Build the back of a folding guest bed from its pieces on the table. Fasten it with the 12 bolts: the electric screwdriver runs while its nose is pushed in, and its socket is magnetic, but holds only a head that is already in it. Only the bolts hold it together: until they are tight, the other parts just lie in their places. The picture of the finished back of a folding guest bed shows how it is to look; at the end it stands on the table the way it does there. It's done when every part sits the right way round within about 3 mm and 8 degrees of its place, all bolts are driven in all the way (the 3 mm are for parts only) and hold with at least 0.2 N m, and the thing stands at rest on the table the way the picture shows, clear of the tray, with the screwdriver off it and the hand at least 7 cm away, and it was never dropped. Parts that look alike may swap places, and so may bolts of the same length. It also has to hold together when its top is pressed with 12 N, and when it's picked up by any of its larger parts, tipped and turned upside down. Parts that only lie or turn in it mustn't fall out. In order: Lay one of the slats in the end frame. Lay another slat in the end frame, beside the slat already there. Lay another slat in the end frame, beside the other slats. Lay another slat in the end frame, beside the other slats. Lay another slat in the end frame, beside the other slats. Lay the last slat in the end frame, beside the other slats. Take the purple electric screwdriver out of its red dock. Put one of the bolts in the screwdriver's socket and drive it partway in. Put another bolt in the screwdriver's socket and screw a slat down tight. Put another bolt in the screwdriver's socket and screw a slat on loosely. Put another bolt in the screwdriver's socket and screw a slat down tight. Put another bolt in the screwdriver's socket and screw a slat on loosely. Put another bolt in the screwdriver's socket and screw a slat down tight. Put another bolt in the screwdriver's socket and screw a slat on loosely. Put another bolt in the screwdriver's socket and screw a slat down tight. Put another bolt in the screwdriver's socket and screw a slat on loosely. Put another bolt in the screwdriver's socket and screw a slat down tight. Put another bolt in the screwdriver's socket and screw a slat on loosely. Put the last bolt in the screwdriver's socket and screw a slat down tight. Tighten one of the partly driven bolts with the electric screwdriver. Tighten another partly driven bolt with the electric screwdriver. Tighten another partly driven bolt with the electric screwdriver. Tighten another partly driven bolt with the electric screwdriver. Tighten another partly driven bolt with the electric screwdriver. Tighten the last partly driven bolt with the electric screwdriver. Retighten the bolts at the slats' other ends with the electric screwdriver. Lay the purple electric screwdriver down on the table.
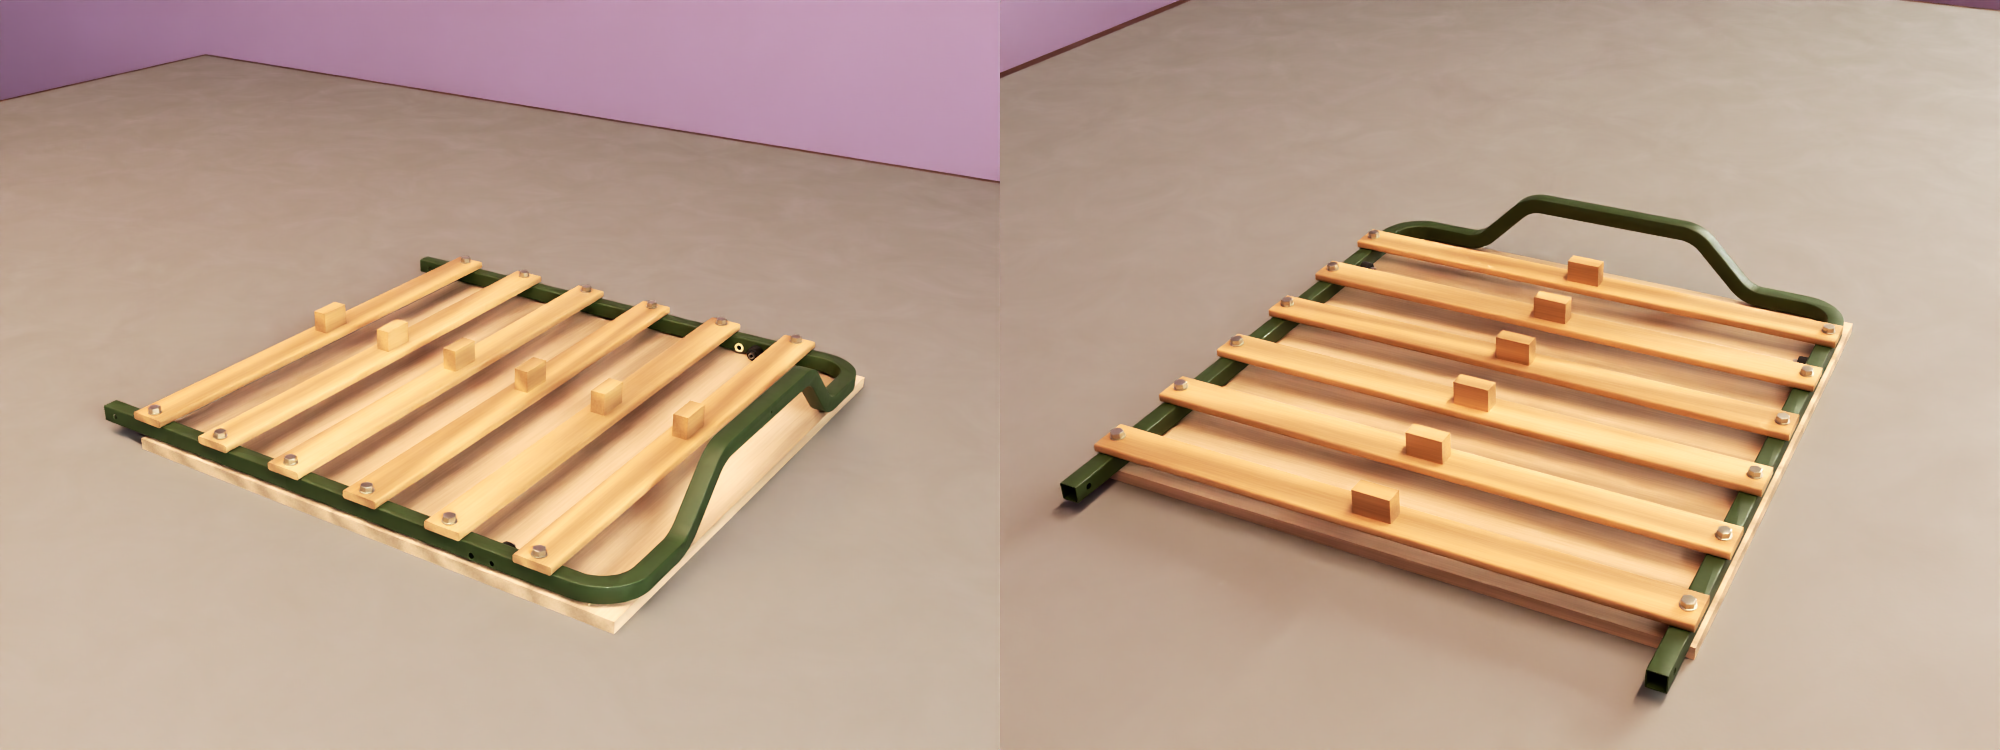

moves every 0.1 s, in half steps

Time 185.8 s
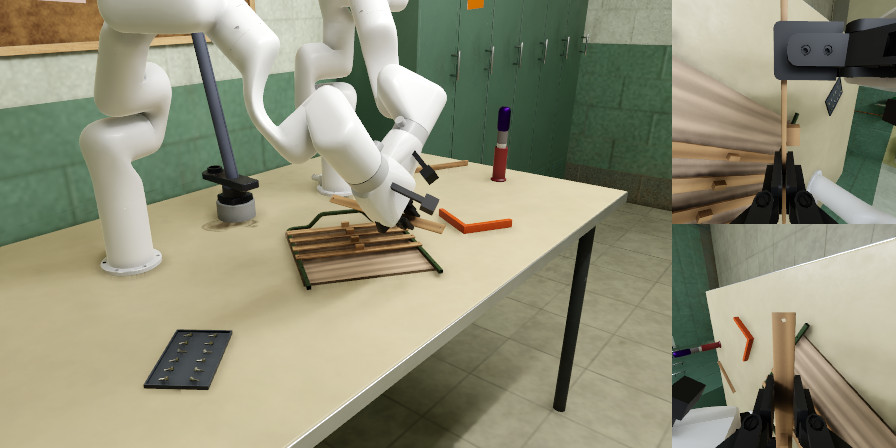C522 R532596497550570551452571448018e422499506 L515596515452570447452429449003e507492622

hold
hold
hold
hold
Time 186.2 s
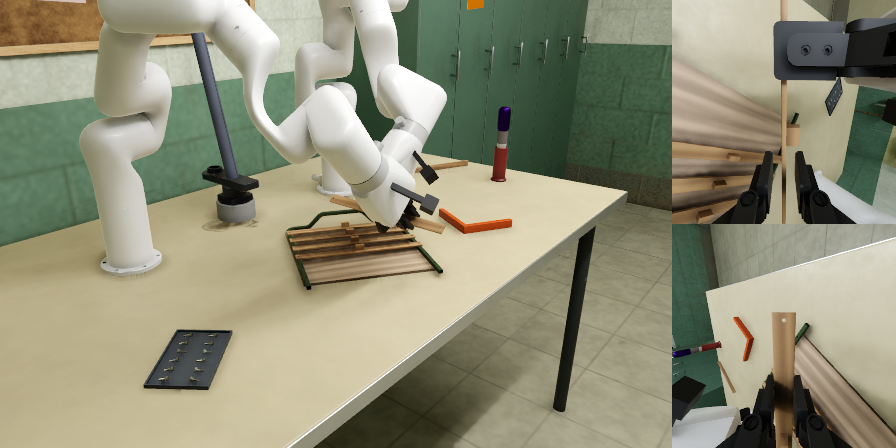C522 R532596497550570551452571448018e422499506 L515596515452570447452429449026e507492622

hold
hold
L502498503
L505492506
L512484516501498502500
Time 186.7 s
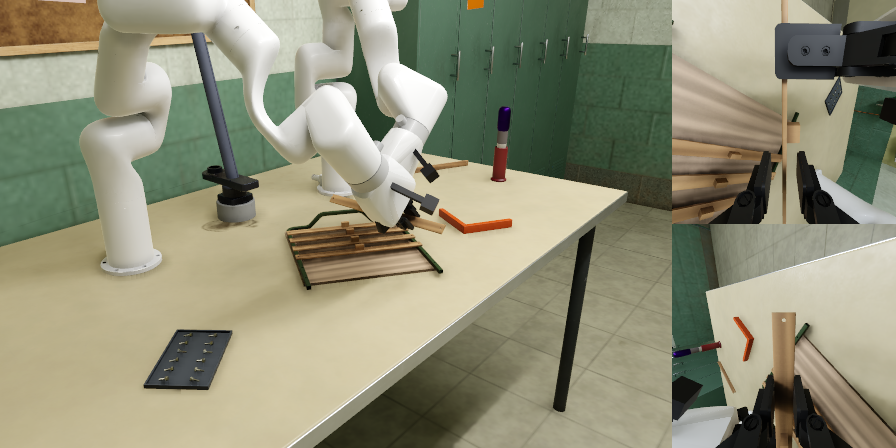C522 R532596497550570551452571448018e422499506 L516595516452570447452429448026e507491622

L520476525504496502500
L532476541509488505500
L540480555517480512508
R500502503496496501500 L549498573529468518500
